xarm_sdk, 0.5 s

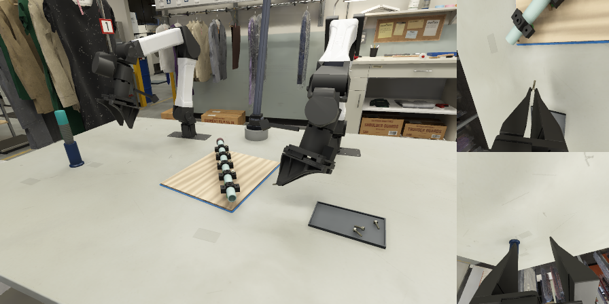R 312 -402 127, 40 -12 -91, 31 95 0, 61. L 458 187 75, 37 -23 -90, -83 36 -43, 8. Camera 971 268 381, -84 -35 -41, -37 93 -4
right.set_servo_cartesian([312.2, -402.3, 126.8, 179.9, 24.5, 162.2])
right.set_gripper_position(696)
left.set_servo_cartesian([457.8, 187.4, 74.7, -154.4, -3.6, -115.0])
left.set_gripper_position(91)

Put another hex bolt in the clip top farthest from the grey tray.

right.set_servo_cartesian([312.3, -402.3, 126.7, 180.0, 24.5, 162.2])
left.set_servo_cartesian([412.4, 82.5, 101.9, -144.3, 19.5, -150.3])
left.set_gripper_position(0)
